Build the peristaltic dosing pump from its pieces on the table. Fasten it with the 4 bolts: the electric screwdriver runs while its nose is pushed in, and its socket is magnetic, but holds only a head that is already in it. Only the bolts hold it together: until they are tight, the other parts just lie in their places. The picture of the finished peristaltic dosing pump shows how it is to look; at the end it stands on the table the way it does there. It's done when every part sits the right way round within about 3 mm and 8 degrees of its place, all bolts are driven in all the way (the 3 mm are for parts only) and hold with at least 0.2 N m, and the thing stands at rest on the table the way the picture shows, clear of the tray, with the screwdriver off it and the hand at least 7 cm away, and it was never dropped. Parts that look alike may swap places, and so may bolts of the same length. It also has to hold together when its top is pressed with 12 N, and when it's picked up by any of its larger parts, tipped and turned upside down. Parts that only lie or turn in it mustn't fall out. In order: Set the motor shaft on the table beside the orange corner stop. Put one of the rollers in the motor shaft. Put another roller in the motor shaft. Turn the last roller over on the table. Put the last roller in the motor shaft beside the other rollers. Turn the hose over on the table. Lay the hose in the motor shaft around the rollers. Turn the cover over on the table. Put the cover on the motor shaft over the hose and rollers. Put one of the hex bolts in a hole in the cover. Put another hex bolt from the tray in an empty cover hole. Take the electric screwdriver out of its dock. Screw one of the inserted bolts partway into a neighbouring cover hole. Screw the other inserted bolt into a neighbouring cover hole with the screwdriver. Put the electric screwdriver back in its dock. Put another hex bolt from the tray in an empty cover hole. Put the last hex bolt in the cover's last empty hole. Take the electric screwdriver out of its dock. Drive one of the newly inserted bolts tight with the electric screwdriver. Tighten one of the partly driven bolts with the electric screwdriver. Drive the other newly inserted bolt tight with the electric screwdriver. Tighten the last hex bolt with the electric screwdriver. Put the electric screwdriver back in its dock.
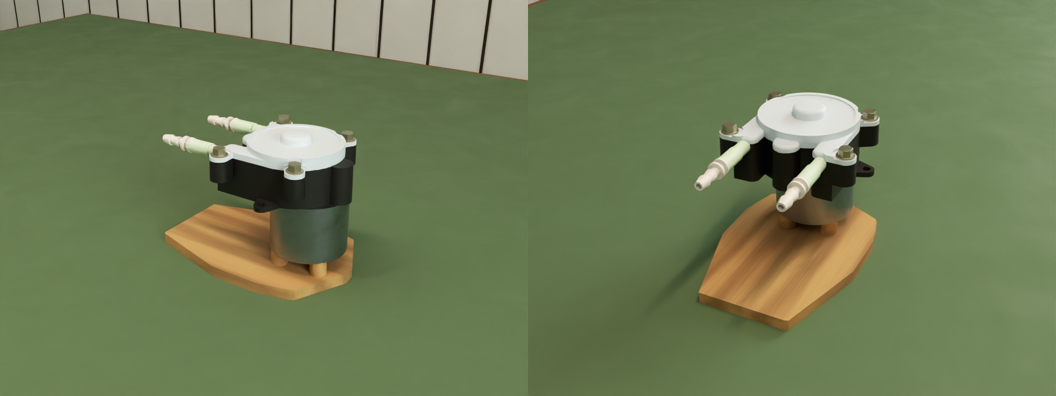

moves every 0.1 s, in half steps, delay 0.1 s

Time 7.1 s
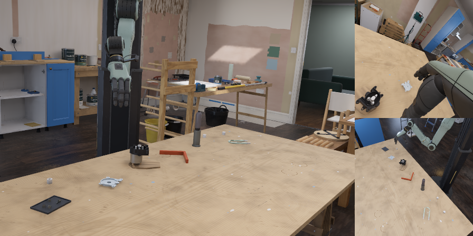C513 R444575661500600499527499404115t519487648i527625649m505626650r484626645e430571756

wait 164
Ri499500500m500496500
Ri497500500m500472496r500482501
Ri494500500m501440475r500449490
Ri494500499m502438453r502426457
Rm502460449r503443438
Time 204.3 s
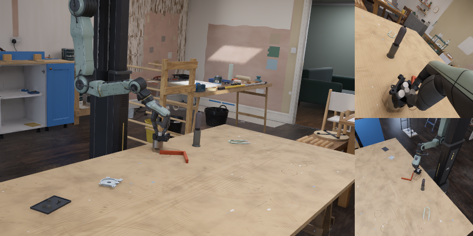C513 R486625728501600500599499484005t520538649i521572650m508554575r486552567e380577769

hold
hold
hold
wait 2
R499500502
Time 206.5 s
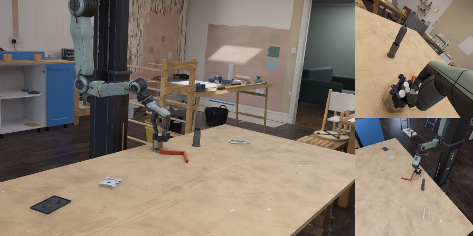C513 R486626728501600500599499484005t520539648i521572650m508554575r486552567e380577769

hold
R498502499
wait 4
Rt501507498i501492497
Rt500501500i500499500
Rt500499500i500501500
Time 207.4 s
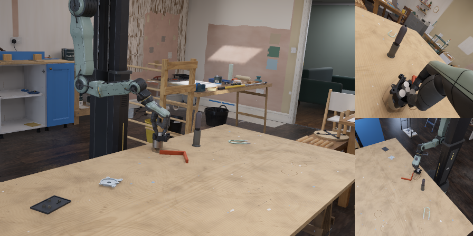C513 R485626728501600500599499484005t520539648i521572650m508554575r486552567e380577769

hold
Rt500498500i500500499
Rt500498500i500500499
Rt500494500i499505499m500500501r500500501
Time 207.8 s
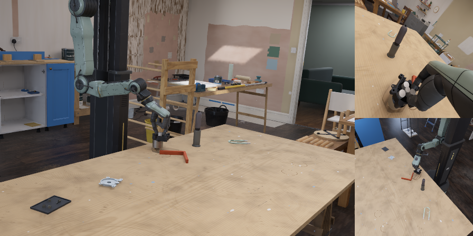C513 R485626728501600500599499484007t519538648i521574651m508554575r486552567e380577769

R500502500t500490501i499509500m500500502r500498506
Rt500489501i499507500m500499508r500497508
Rt500490501i499506501m500499506r500497508
Rt500492501m500499509r500499506
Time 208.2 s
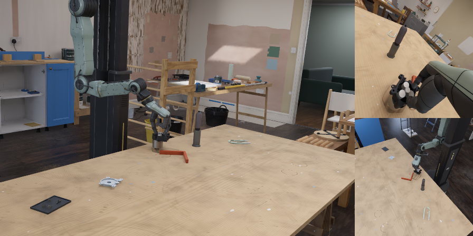C513 R485625728501600500599499484016t519532648i520580650m508553578r486549572e380577769

Rm500500506r500500504
Ri499503500m500500506r500500503
Rt501500500i499501500m500500504
Rt501506499i501496499m500500501r500501500
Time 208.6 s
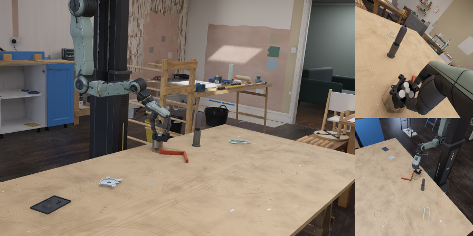C513 R485625728501600500599499484019t519528649i520581650m508552587r486548579e380577769

Rt501512498i502489498m500500497r500500497
Rt501518496i502483496
Rt501517496i502485496m500500496r500500496
Rt499493502i498509502m500500503r500500503
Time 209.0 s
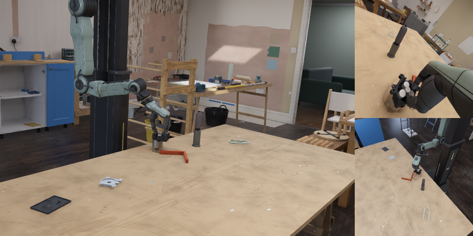C513 R485626728501600500599499484005t520538647i522572648m508552586r486548577e380577769

Rt499487504i498516504m500500503
Rt499482504i497519504
Ri499506501m499501502
Rt500492501i499504501
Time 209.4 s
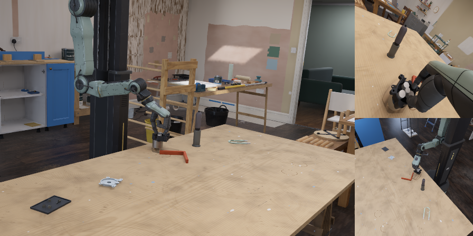C513 R485625728501600500599499484014t519533649i521579650m508552588r486548580e380577769

hold
Ri499503500
Rt500497500
Rt500498500
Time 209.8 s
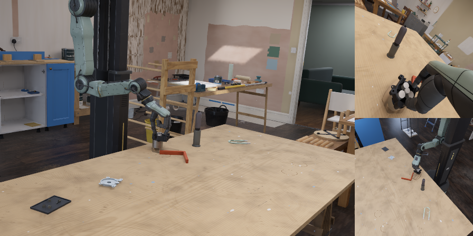C513 R486625728501600500599499484021t519528649i520583650m508553590r486548580e380577769

Rt500499500i500499500
Ri500498500
Rt499500500
R500500500t499501500
Ri500498499
R500500500t500502500i500497499
hold
R500506500t501503500i500499500
